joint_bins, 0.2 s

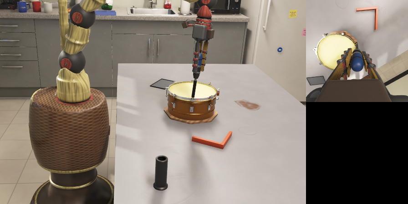R joints 20 17 10 79 -4 77 16, 587 -223 267, -7 -4 -100, -57 -82 7, 30. Torso joints 56. Base. Camera 264 -1623 694, 9 92 -39, 100 -8 3

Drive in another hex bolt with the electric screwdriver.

128 128 128 128 128 128 128 1 128 128 128 128
